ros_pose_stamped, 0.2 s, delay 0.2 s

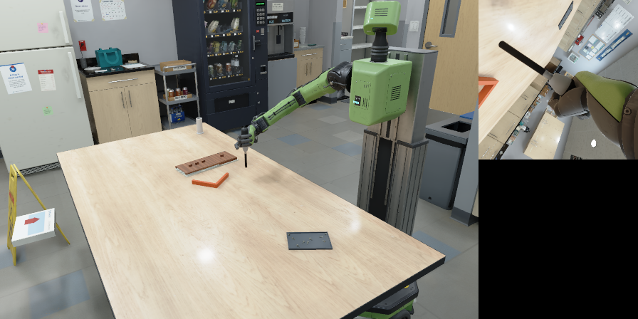R 520 -377 189, 99 -15 -5, 15 99 -4, 0, tips 35 64 103, 20 37 68, 5 36 68, -9 33 62. Base. Camera 1274 983 778, -46 -80 -40, -86 52 -4
pose: {position: {x: 0.5198, y: -0.3773, z: 0.1891}, orientation: {x: 0.038, y: 0.725, z: -0.066, w: 0.685}}
gripper: {position: 0.0000}
thumb: {thumb_x: 0.0348, thumb_y: 0.0635, thumb_z: 0.1025}
index: {index_x: 0.0198, index_y: 0.0374, index_z: 0.0683}
middle: {middle_x: 0.0053, middle_y: 0.0364, middle_z: 0.0680}
ring: {ring_x: -0.0090, ring_y: 0.0330, ring_z: 0.0625}
base: {forward: 0.0000, left: 0.0000, turn_left: 0.000}

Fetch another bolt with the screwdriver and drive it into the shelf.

pose: {position: {x: 0.5177, y: -0.3542, z: 0.2015}, orientation: {x: 0.028, y: 0.725, z: -0.052, w: 0.686}}
thumb: {thumb_x: 0.0342, thumb_y: 0.0650, thumb_z: 0.1016}
index: {index_x: 0.0203, index_y: 0.0443, index_z: 0.0573}
middle: {middle_x: 0.0050, middle_y: 0.0454, middle_z: 0.0570}
ring: {ring_x: -0.0099, ring_y: 0.0438, ring_z: 0.0542}
base: {forward: 0.0000, left: 0.0000, turn_left: 0.192}
